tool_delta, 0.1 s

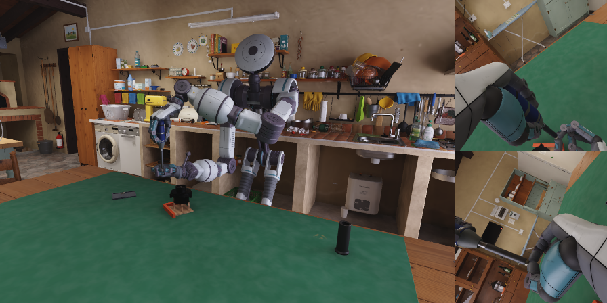R -299 357 1197, 10 -20 -97, -99 3 -11, 0, tips 24 50 133, 27 68 135, 9 56 79. L -303 202 1197, -4 100 -2, 58 3 81, 27, tips 21 -34 153, 33 -80 154, 9 -81 154. Base. Camera 531, 1 21 98, 100 -2 0

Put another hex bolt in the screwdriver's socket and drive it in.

R501499500500500500500t501504499i501495497m500500500 L500503500501499487485t503472491i498512496m500514495 B500500500
